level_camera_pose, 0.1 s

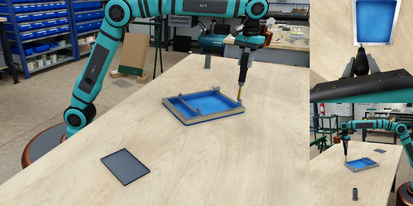R 389 299 994, -1 100 -1, -59 0 81, 35. Base. Camera 518, 0 44 90, 100 0 0
R597575498499600499441500581035 B500500500

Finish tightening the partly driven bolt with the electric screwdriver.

R597576499499600499441500581000
